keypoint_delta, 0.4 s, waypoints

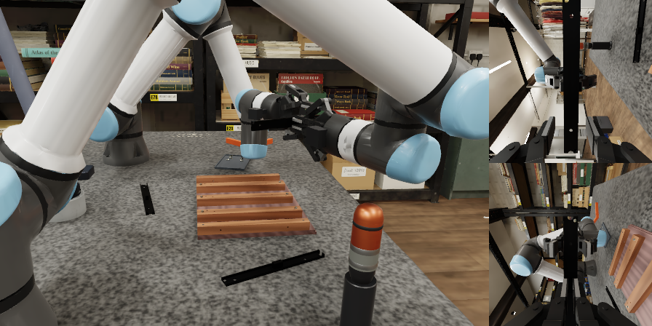R 124 159 787, -47 0 88, 0 100 0, 7. L 146 158 854, 48 0 -88, 0 100 0, 44. Camera 379, 0 30 95, 100 -1 0

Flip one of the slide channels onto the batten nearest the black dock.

R501499499499509501499495500 L473498535501508503500508497
